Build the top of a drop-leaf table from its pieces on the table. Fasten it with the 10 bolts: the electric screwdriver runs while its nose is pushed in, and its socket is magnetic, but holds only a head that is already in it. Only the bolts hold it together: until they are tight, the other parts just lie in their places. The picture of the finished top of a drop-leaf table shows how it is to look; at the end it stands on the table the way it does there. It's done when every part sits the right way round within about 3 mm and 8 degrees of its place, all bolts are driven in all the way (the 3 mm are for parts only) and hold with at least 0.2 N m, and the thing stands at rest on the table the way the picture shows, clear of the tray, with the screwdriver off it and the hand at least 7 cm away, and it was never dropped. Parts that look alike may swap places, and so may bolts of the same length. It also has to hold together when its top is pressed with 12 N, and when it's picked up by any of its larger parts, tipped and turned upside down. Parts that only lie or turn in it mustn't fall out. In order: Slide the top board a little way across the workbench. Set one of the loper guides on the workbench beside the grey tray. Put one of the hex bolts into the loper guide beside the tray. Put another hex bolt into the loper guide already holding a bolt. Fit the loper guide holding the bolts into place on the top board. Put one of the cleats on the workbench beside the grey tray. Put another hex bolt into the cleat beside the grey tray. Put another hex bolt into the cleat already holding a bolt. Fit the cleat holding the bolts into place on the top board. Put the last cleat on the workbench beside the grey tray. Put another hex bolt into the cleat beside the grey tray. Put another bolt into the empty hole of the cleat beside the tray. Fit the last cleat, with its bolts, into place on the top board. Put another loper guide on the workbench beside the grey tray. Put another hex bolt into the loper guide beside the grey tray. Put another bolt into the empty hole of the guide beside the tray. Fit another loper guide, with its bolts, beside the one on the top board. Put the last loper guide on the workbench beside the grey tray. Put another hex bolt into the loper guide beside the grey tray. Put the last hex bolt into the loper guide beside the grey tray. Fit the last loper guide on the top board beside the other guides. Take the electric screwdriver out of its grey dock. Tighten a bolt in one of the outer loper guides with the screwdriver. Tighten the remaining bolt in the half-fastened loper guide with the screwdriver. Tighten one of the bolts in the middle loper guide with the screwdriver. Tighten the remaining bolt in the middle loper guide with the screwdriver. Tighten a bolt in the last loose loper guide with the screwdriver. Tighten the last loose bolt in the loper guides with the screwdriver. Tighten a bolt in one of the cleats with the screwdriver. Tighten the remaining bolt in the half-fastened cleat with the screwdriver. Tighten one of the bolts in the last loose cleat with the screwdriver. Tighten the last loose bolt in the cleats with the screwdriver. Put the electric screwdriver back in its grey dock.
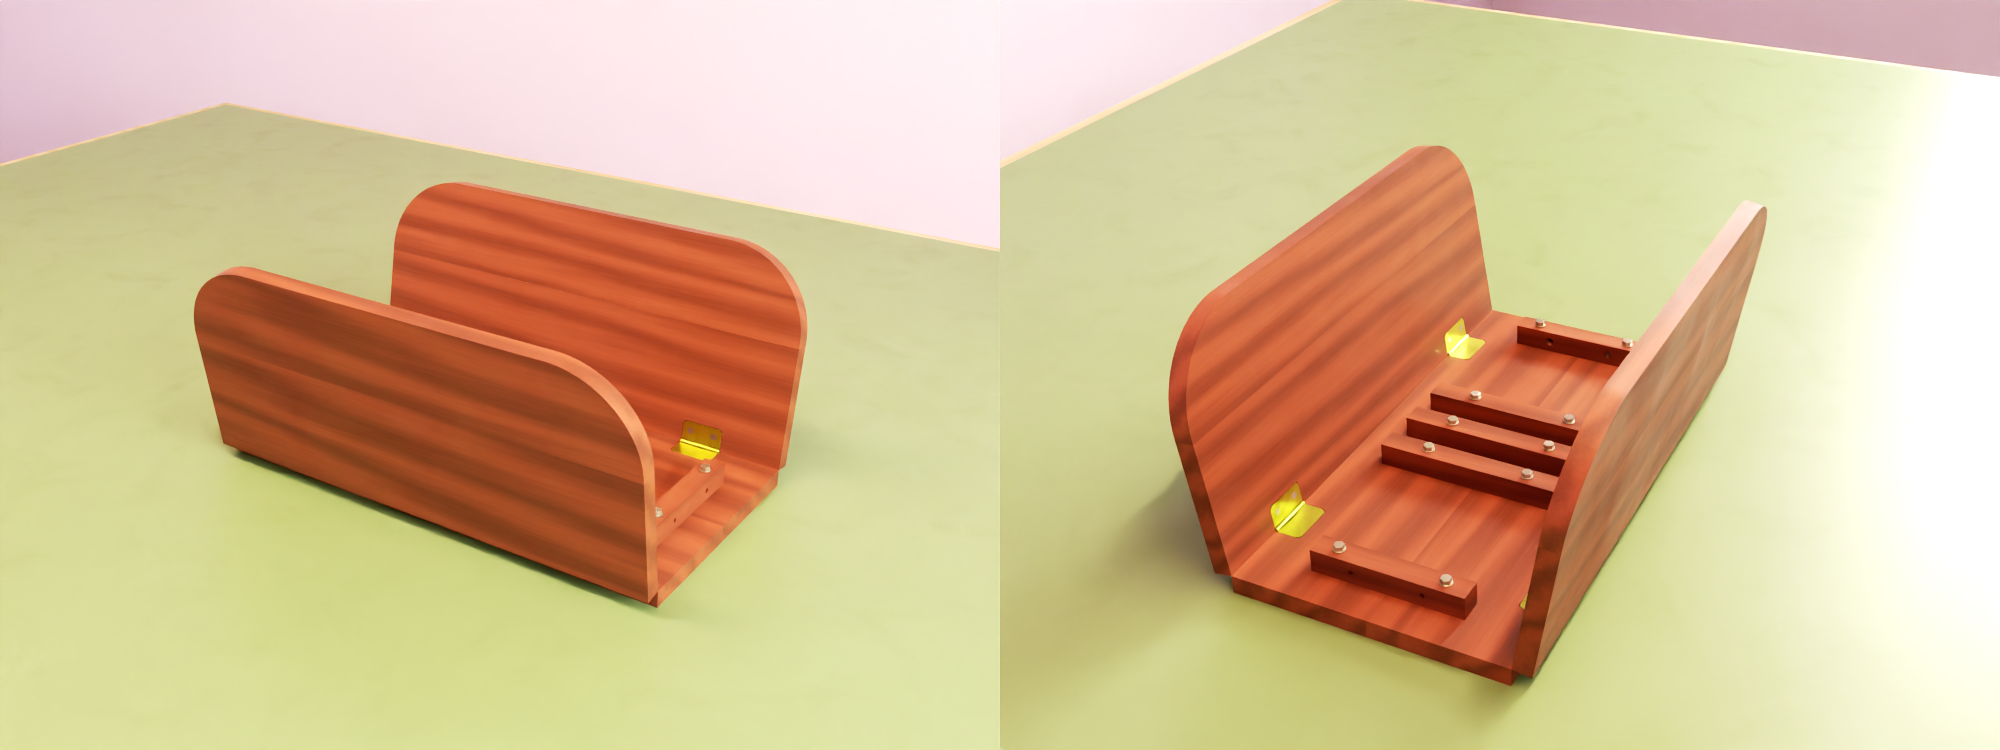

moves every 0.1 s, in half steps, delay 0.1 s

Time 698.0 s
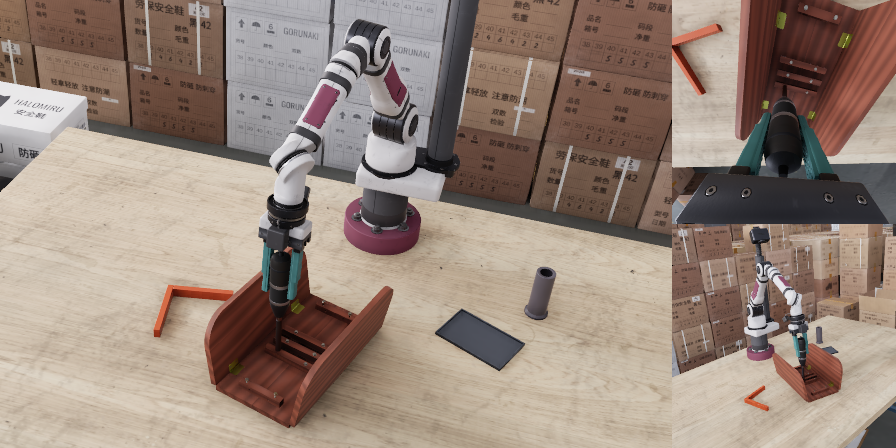C536 R492757545496599488592499462037

hold
R502504499
hold
R500504500
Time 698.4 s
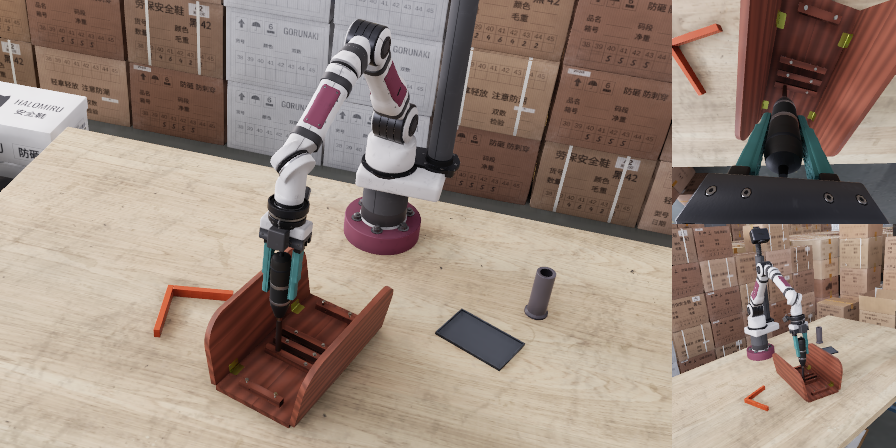C536 R492757545495599488592500462037

hold
hold
hold
hold
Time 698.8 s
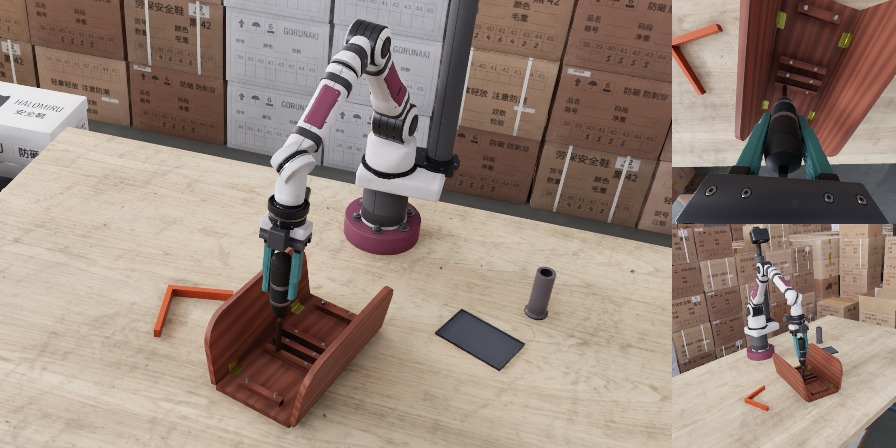C536 R492757545495599488592500462037

R500506500
R500508500
R500508500
hold
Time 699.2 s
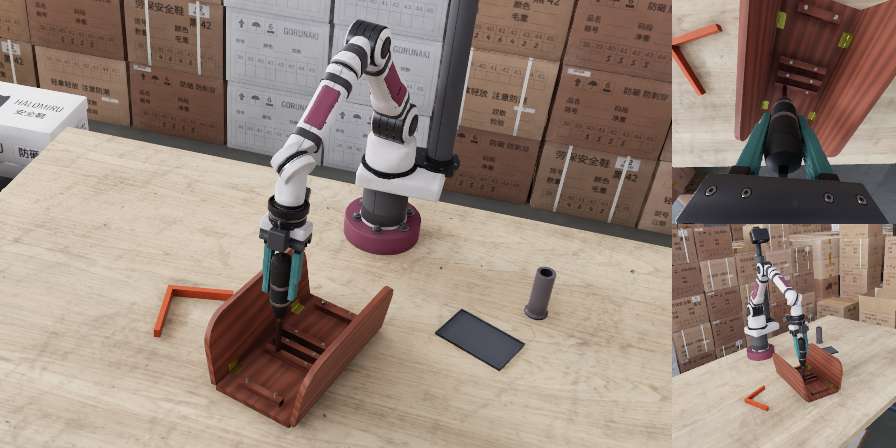C536 R492757545495599488592500462037

R500508500
hold
R500508500
R500508500
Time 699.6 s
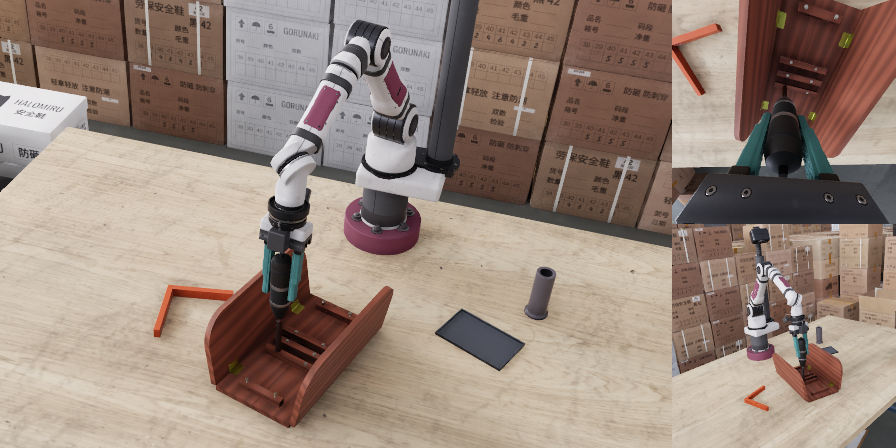C536 R492757545495599488592500462037

hold
R500508500
hold
hold
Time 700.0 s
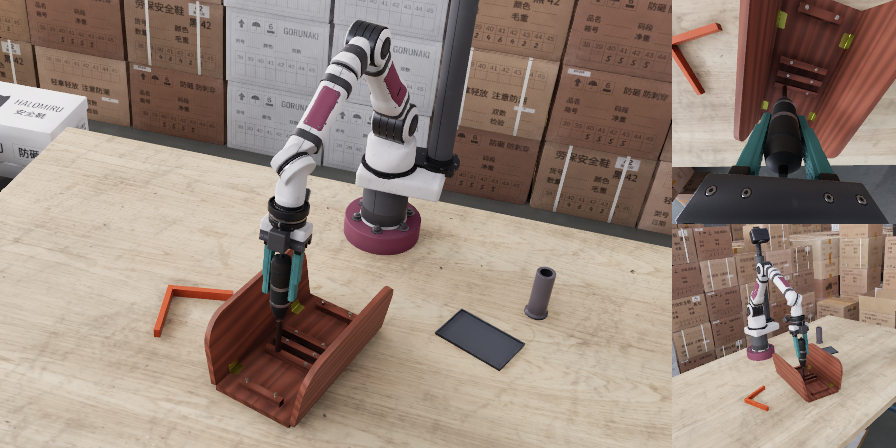C536 R492758545495599488593500462037

R500510500
hold
hold
R500508500
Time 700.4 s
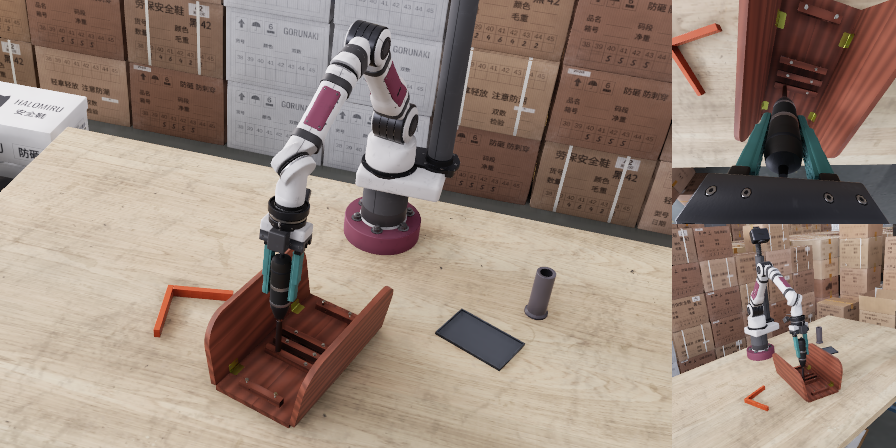C536 R492758545495599488592500462037

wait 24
R500488500
R499464498
R499464498
R500474500
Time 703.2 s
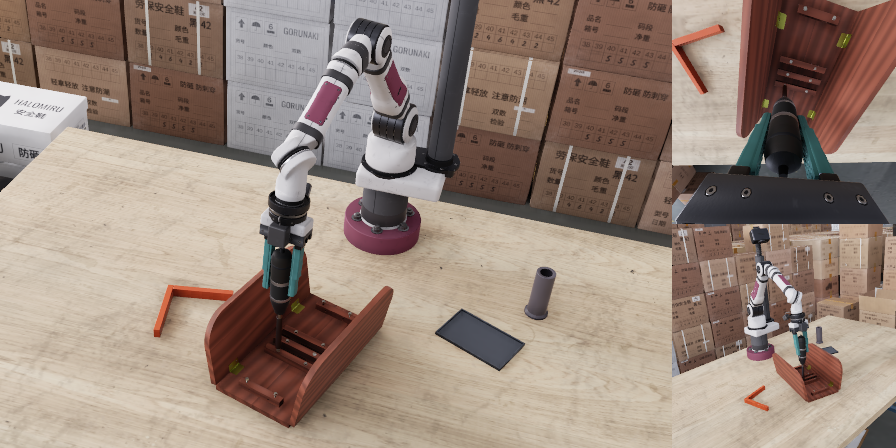C536 R492753545495599488592500462037

R509490495
R520496487
R533498480
R540500476
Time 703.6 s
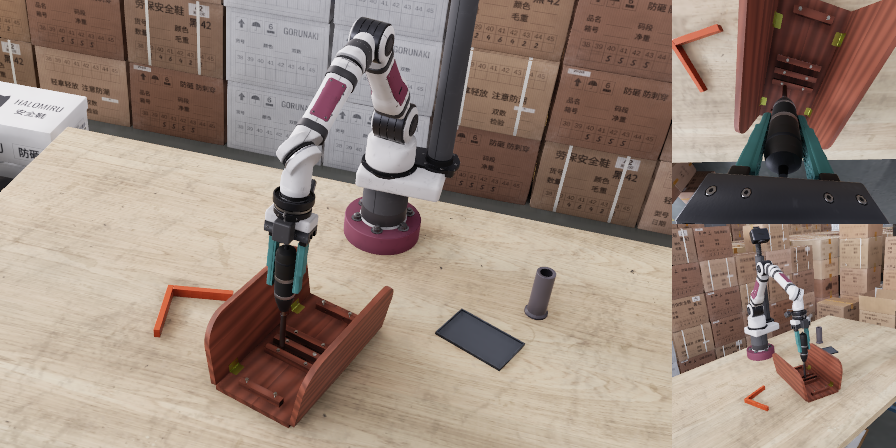C536 R495752543495599488592500462037

R540502476
R538506477
R531506481
R522508486
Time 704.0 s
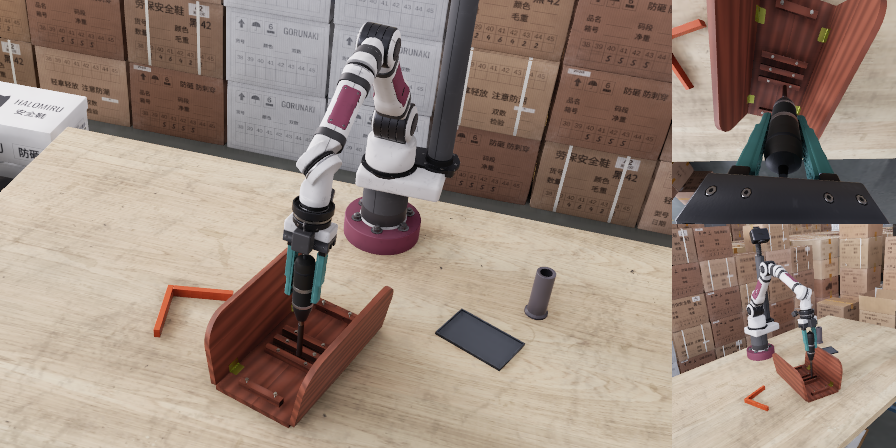C536 R503753539495599488592501462037

R512506493
R505504497
R500502500
hold
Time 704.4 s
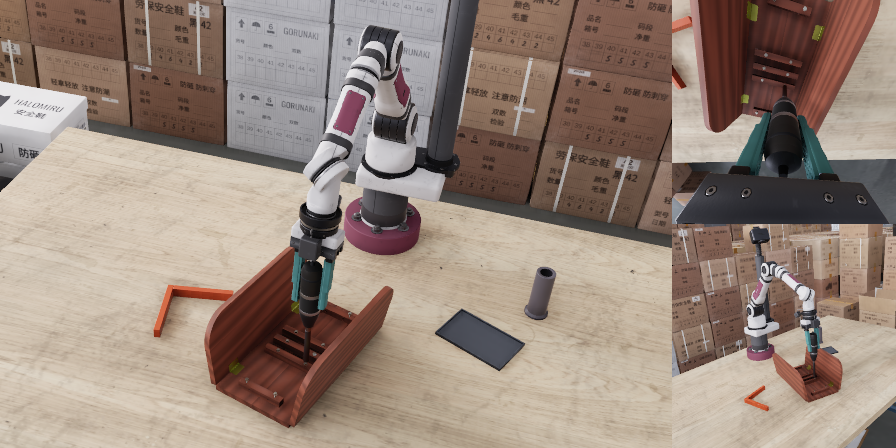C536 R505755537495599488592500462037

hold
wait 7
R500500500
R500506500
R501510502
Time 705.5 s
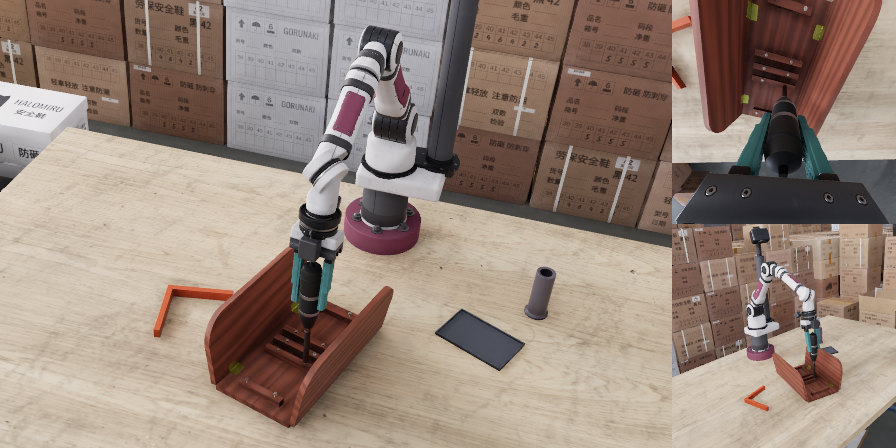C536 R505755537495599488592500462037

R501510502
R500510500
R500510500
hold
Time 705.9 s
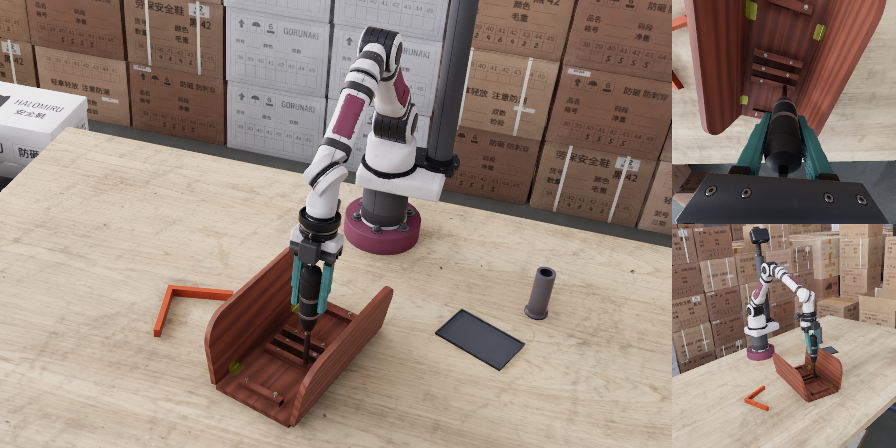C536 R505757537495599488592500462037

hold
hold
R500506500
R500508500
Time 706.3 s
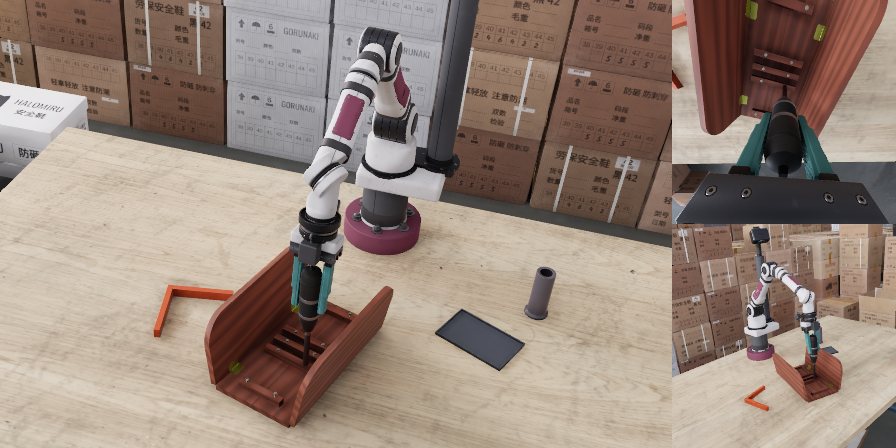C536 R505757537495599488593500462037

hold
hold
R500508500
hold
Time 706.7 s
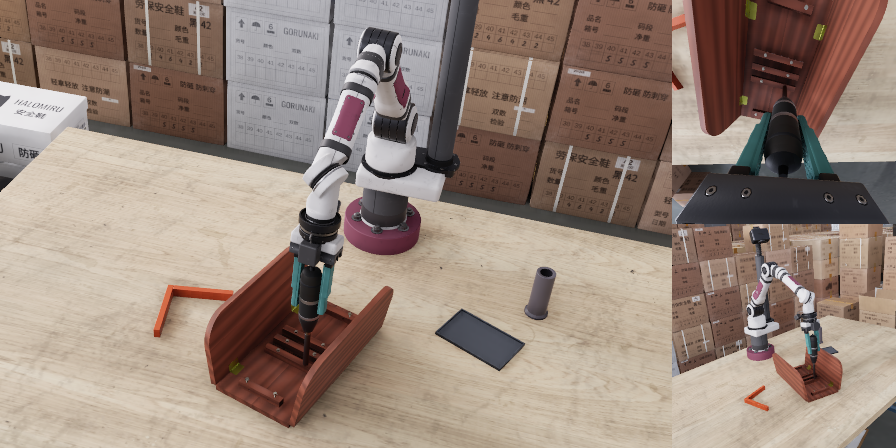C536 R505758537495599488593500462037

hold
hold
R500508500
hold
R500510500
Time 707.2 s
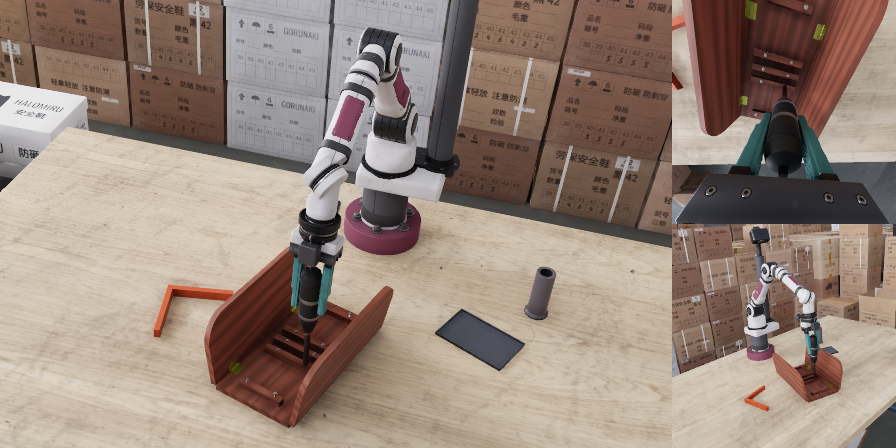C536 R505758537495599488592500462037

hold
hold
hold
R500508500
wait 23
R500502500
R500480500
R500460500
R500464500
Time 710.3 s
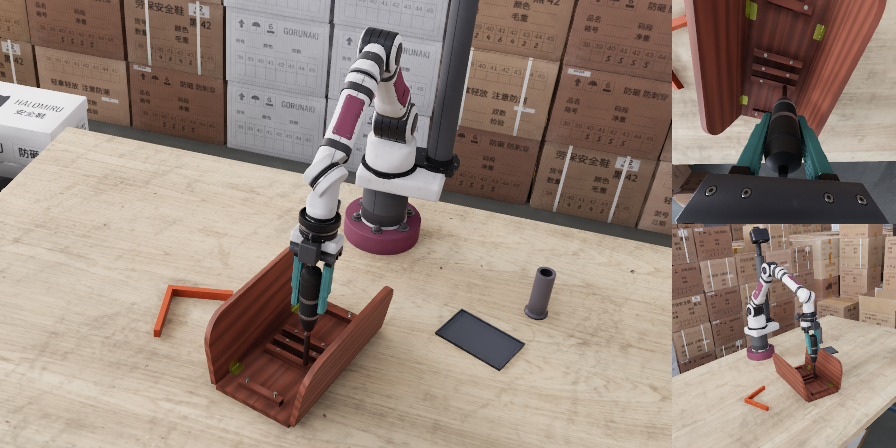C536 R505756537495599488592500462037

R497480499
R487492493
R475494486
R460496481
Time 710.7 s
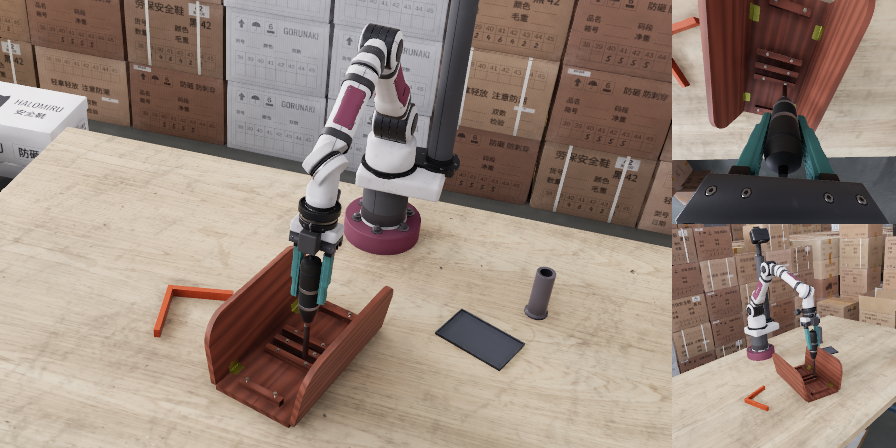C536 R505752537495599488592500462037

R452498478
R446498475
R444498471
R444498471
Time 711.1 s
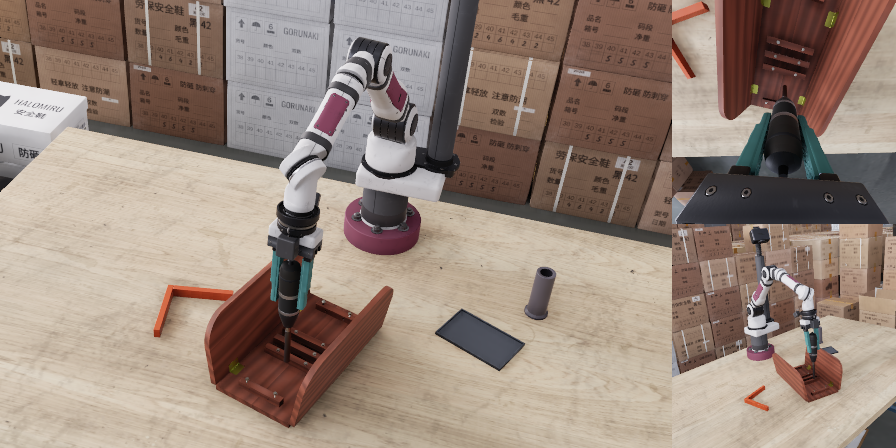C536 R495751532496599489592500462037

R446500472
R451502476
R459502479
R469502485
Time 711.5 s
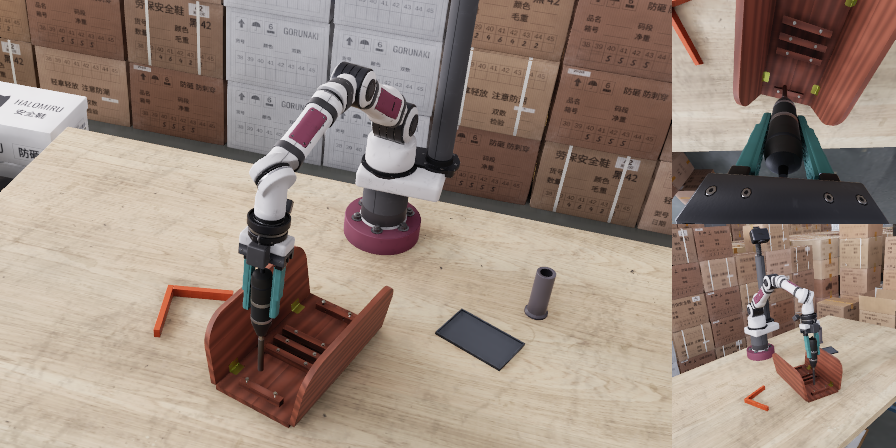C536 R484752527496599489592500462037

R481504490
R492504493
hold
R500500500
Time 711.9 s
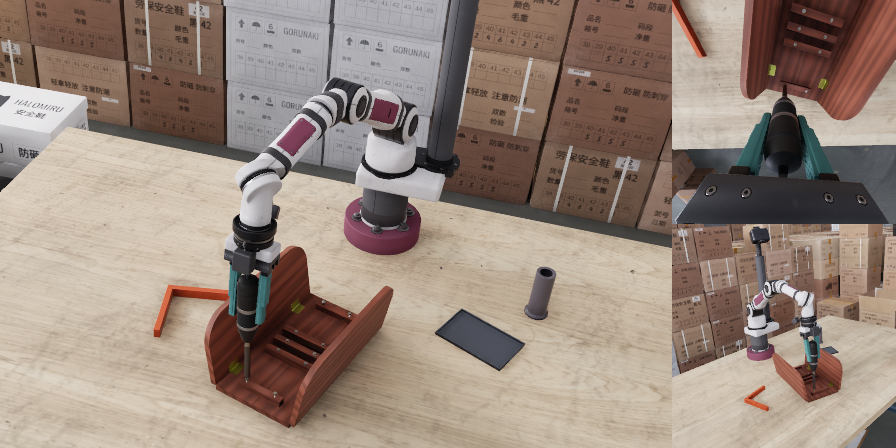C536 R479753524495599488592500462037

hold
R500500500
hold
hold
hold
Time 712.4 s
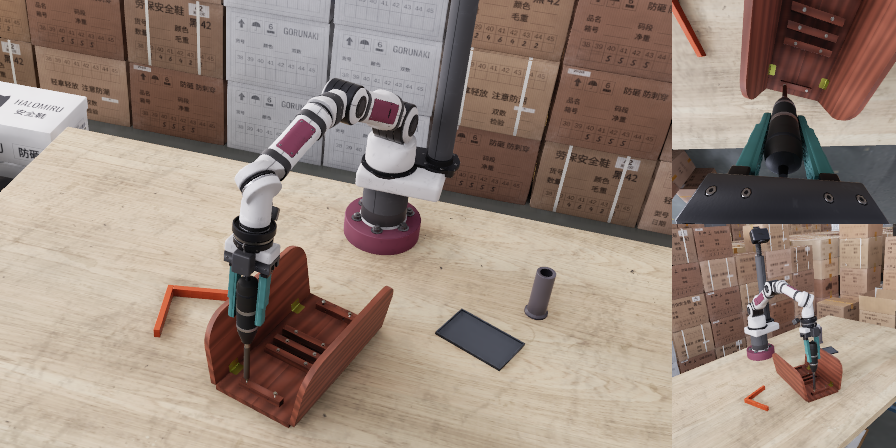C536 R479753524495599488592500462037

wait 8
R500500500
R501504502
R501508502
R500508500
R500508500
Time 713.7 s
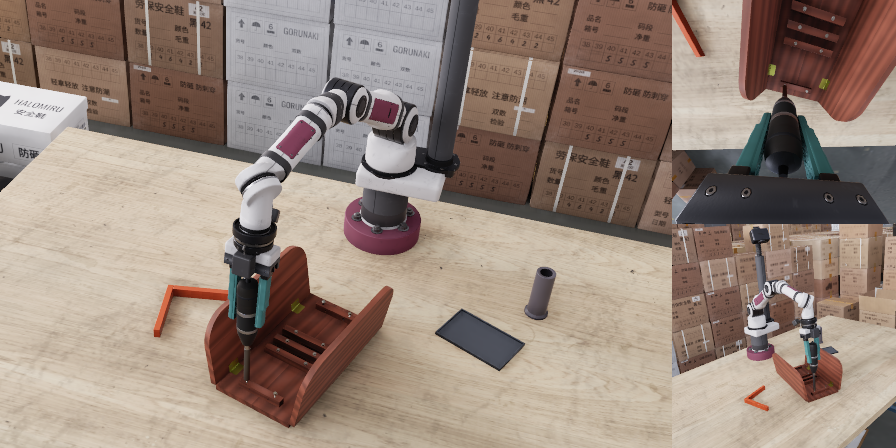C536 R479755524495599488592500462037

hold
hold
hold
R501506502
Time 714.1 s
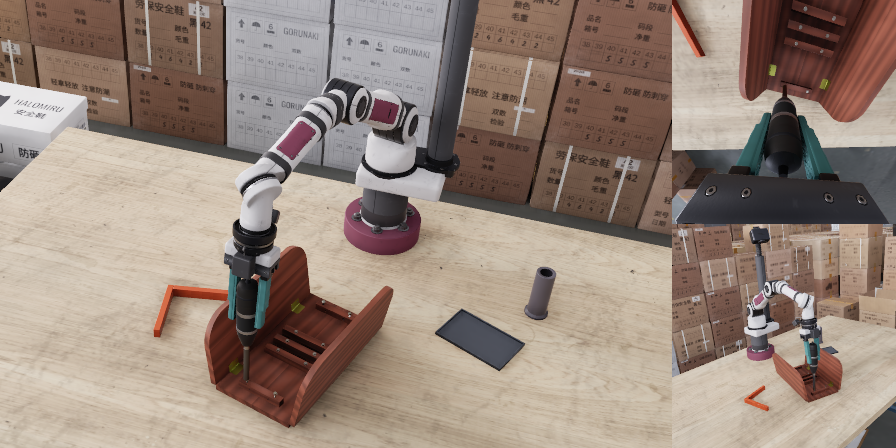C536 R479755524494599488592501462037

R503506501
hold
hold
R500506500
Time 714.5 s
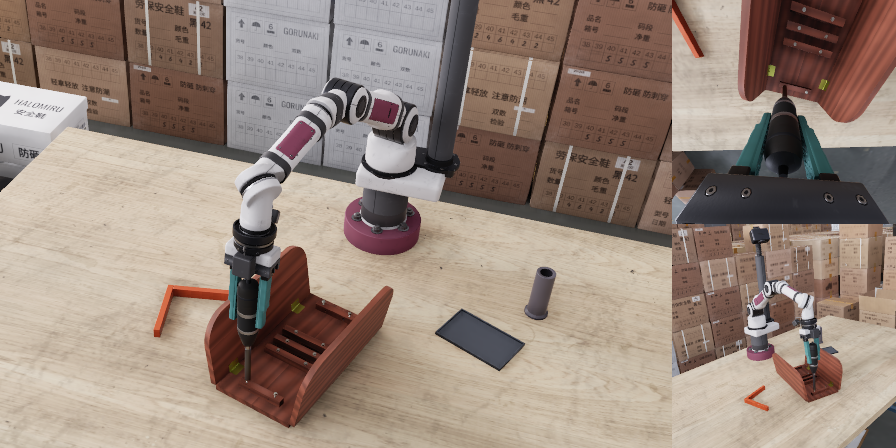C536 R480755524495599488592500462037

R501508502
hold
R504506500500500496500
hold
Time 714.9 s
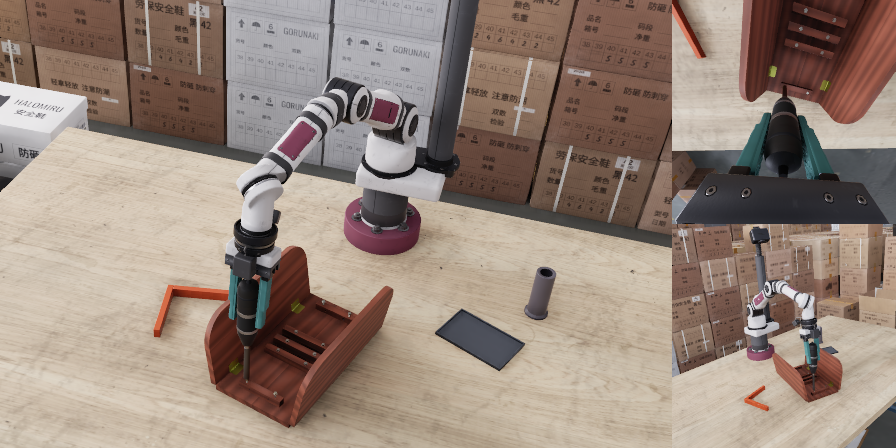C536 R480755525495599489592501462037

hold
hold
hold
R501508502
